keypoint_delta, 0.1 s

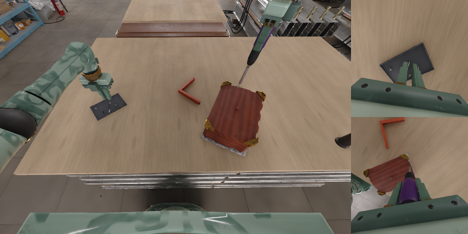R 278 238 450, 1 100 -1, 57 0 82, 34. L -323 479 438, 0 100 0, 100 0 -3, 12. Base. Head 0 56. Camera 526, 0 83 56, 100 0 0

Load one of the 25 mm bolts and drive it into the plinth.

R500501498506499508494499491 L500500500 B500500500 E501500
